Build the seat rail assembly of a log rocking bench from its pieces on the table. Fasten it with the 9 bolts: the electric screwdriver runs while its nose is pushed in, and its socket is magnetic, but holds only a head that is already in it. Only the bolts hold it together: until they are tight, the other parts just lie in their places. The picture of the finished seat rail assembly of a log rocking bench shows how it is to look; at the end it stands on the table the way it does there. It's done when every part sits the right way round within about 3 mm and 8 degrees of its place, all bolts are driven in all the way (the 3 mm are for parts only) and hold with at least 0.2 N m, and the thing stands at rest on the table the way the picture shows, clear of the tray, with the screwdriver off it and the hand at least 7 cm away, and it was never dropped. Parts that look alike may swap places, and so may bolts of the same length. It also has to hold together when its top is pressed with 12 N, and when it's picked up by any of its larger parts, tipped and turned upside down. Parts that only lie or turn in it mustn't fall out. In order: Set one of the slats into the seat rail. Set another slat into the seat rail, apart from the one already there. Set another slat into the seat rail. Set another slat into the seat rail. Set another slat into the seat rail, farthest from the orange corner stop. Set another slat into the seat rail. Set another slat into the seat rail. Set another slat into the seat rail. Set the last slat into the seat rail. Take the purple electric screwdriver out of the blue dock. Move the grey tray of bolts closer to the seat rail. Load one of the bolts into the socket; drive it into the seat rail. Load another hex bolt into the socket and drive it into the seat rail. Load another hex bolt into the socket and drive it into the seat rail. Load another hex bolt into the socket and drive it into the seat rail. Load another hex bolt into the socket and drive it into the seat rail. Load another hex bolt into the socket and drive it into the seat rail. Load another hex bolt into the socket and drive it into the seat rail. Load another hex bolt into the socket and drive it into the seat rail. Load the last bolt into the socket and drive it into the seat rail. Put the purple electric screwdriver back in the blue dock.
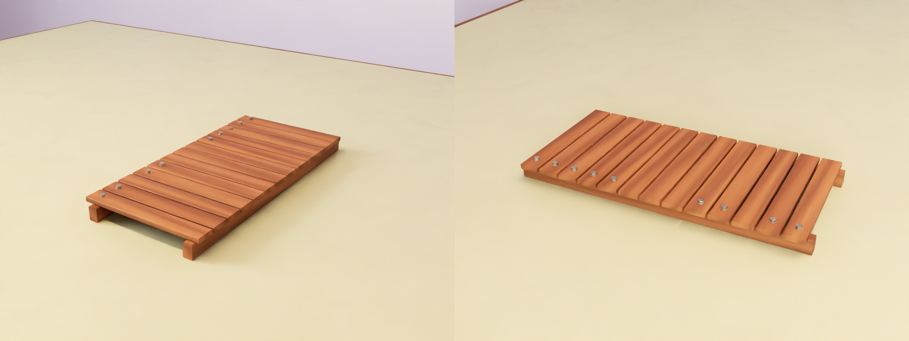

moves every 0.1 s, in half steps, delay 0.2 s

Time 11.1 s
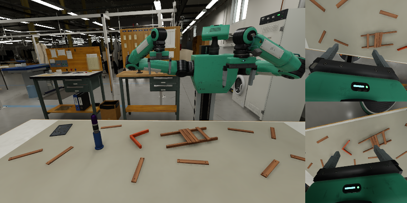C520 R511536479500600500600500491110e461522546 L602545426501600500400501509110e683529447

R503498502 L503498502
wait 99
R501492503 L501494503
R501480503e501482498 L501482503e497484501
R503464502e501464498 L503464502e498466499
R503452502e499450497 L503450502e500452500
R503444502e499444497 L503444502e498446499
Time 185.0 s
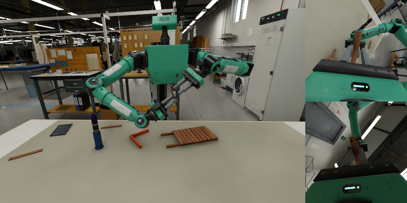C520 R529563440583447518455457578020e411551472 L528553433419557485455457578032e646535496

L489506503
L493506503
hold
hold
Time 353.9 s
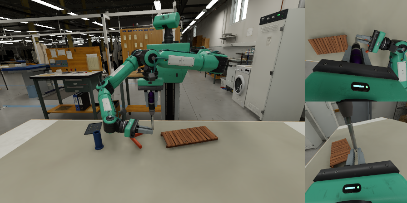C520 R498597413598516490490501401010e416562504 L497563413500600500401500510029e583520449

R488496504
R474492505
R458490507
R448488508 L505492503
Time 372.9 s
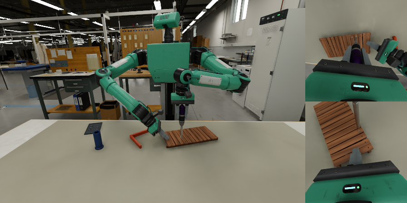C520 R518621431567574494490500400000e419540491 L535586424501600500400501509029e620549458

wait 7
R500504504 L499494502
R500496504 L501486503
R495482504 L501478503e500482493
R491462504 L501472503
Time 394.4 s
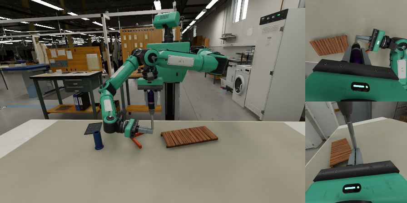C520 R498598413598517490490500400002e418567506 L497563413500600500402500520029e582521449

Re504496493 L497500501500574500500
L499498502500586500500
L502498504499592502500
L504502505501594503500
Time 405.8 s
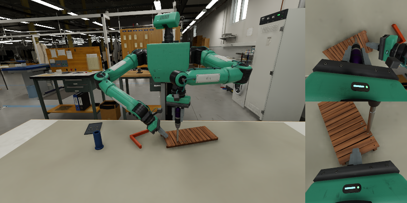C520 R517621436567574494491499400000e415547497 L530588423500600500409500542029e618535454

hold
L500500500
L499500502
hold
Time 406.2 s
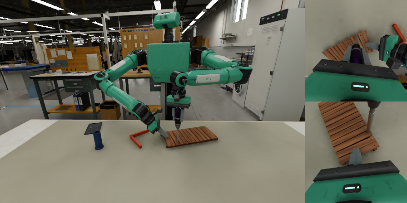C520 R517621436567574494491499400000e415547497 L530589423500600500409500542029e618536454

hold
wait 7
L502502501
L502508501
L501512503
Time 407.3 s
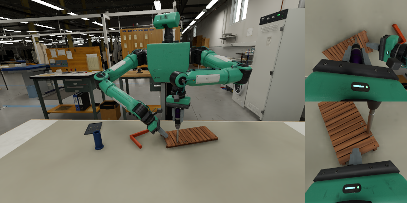C520 R517621436567574494491499400000e415547497 L530589423500600500409500542029e618536454

L499512502
L499512502
hold
L502508501
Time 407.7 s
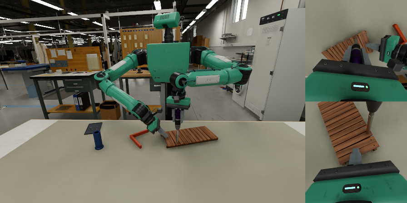C520 R517621436567574493491499400000e415547497 L530591423500600500409500542029e618537454

L502510501
hold
hold
L501510503
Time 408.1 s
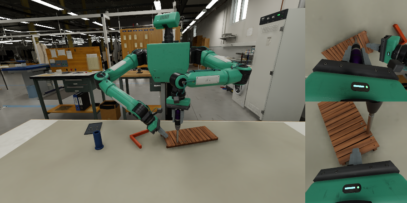C520 R517621436567574493491499400000e415547497 L530591423500600500409500542029e618537454

hold
hold
L502510501
hold
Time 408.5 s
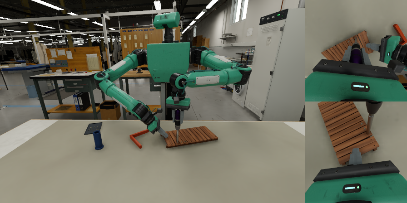C520 R517621436567574493491499400000e415547497 L530591423500600500409500542029e618537454

L502510501
hold
hold
L501510503
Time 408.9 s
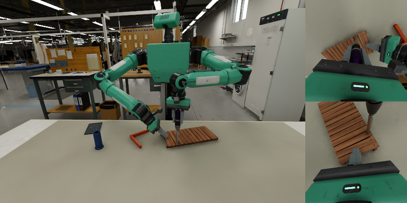C520 R517621436567574493491499400000e415547497 L530592423500600500409500542029e618537454

hold
hold
L502510501
hold
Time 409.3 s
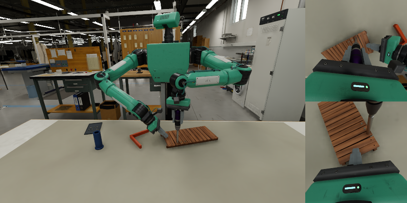C520 R517621436567574493491499400000e415547497 L530592423500600500409500542029e618537454

L502510501
hold
hold
L501510503
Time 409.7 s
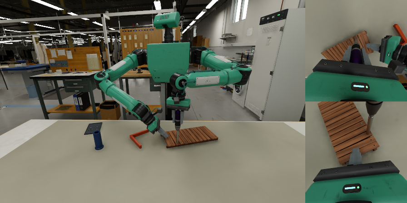C520 R517621436567574493491499400000e415547497 L530592423500600500409500542029e618537454

hold
L501512503
L502510501
hold
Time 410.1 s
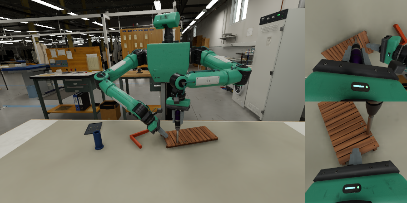C520 R517621436567574493491499400000e415547497 L530592423500600500409500542029e618537454

L502510501
hold
hold
L501510503
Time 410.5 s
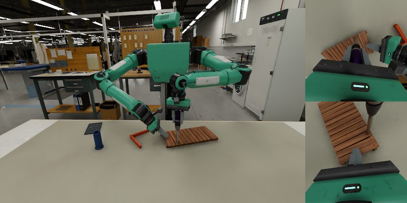C520 R517621436567574493491499400000e415547497 L530592423500600500409500542029e618537454

hold
L502512501
L502510501
hold
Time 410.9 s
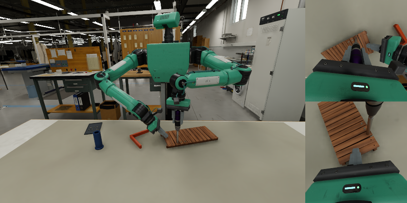C520 R517621436567574493491499400000e415547497 L530592423500600500409500542029e618538454

hold
hold
hold
hold
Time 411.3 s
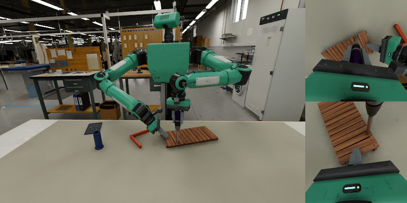C520 R517621436567574493491499400000e415547497 L530592423500600500409500542029e618538454

hold
Le459664550
hold
L504512500501498503500
L504502500e502518508
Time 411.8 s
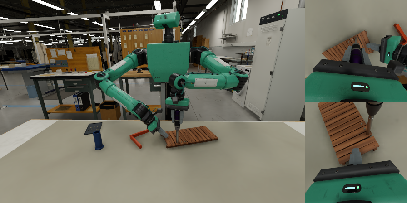C520 R517621436567574493491499400000e415547497 L529592423502600499410502543029e613554458

L501496503e504482493
L501494503e505480492
L502490501
L502486501
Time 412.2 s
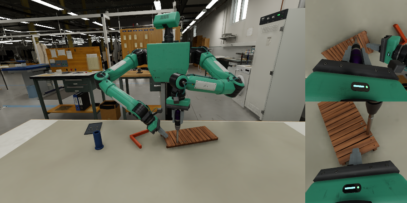C520 R517621436567574493491499400000e415547497 L530591423500600500409500543029e614554459

L501474503
L499464502e497472489
L499470502
hold
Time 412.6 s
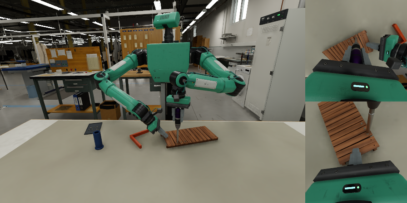C520 R517621436567574494491499400000e415547497 L530588423500600500409500542029e614553458

hold
hold
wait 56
R499504502 L502492501e500488496
R499496502 L502484501
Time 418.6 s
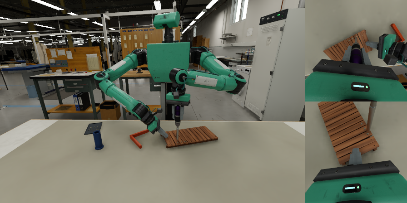C520 R517621436567574493491499400000e415547497 L530586423500600500409500543029e614550457

R496480502 L501476503e503474492
R491460504 L500472504e502468489
R477444507501500503500 L501466503
R459436512500500507500 L501464503e499472490
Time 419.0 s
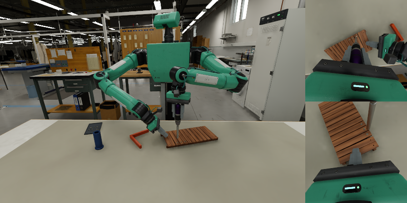C520 R516618436566574494491500400000e414544497 L530582423500600500409500543029e615545456

R437444522502500513510 L501460503e499466490
R413464533504500517500 L501456503e499460490
R399482538505502519500 L501452503e501454491
R390494540503502521500 L499452502e499454490
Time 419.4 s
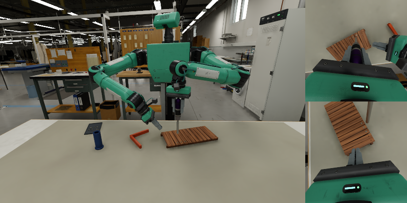C520 R504607440560580494491500400010e404533501 L530574423500600500410500543029e616538454

R392500541505502522500 L499454502e498458492
R392502541506504525500 L502458501e500456493
R393500540506504528500 L502462501e501456494
R392502541508504529500 L502466501
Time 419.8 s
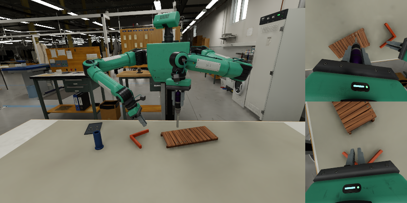C520 R481606448547588495488501401010e393524512 L530565423500600500410500543029e617528452

R390502540508506529500 L501470503
R391500538507508530500 L501472503
R390500540507508530500 L502480504
R390498540507510530500e477474540
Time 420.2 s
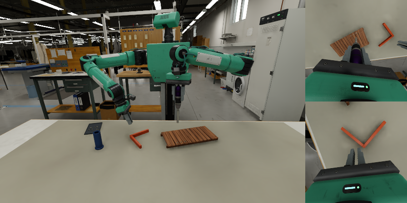C520 R457607456527596498483503402010e385518522 L530559423500600500409500542029e617524451

R392500541507510530500
R394500542507510530500 L502498501
R391500543509512531500
R390496540508512529500e485486535
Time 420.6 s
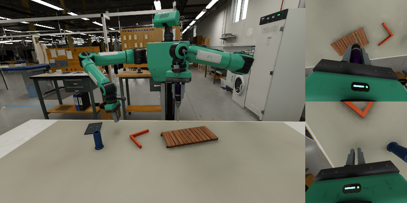C520 R434607465507600502475504403010e380514532 L530558423500600500409500543029e617523452

R392498541508512529500 Le497506498
R392498541506512528500e488492535
R393498540507512526500
R394494538506510525500
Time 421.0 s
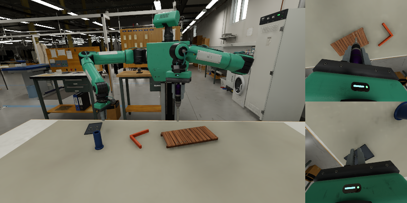C520 R411607473487599508466503406010e376513542 L530559423500600500409500543029e617523452

R401508542505510522500
R412520535505510519500e493522531
R438534525502508515500
R469542512502504508500
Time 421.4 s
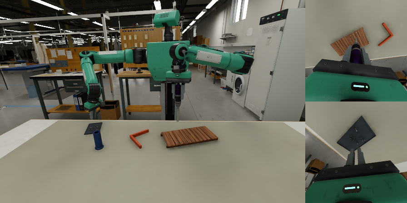C520 R389609481473595513458501409010e374513551 L530558423500600500409500543029e617523451

R491534504
R501520503501500503500
hold
hold
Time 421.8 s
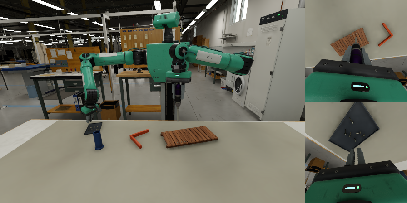C520 R385617482469594515456500410010e374516549 L530558423500600500409500543029e616523451

hold
hold
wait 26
R502510501500496500500
R501528503500490500500
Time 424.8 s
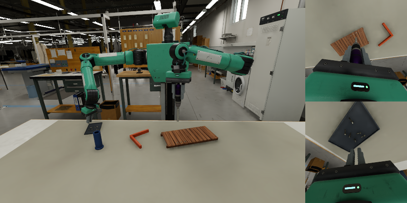C520 R385617483469594515456500410010e374516549 L530558423500600500409500543029e616523451

R501536503498490499500
R500532500498494499500
R502518501500496500500
R502504501
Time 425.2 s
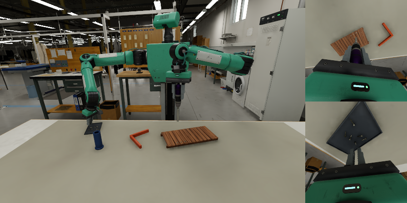C520 R385623483469594513461500408010e374519548 L530558423500600500409500543029e616523451

hold
R502498501
hold
hold
hold
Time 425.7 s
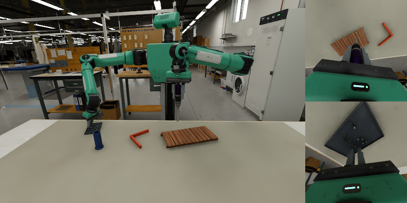C520 R385625482468594513462500407010e375519547 L530558423500600500409500543029e616523451

hold
R502500501
R502504501
R502506501
R502504501
R502502501499502502500
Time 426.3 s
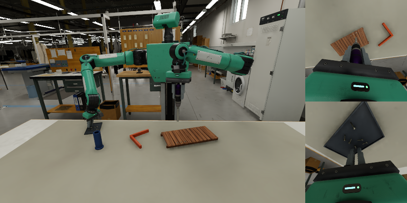C520 R385626482468594513462500407010e375520547 L530558423500600500409500543029e616523451

hold
R502496501500500500500
R502496501500500500497
R501498503500500500504
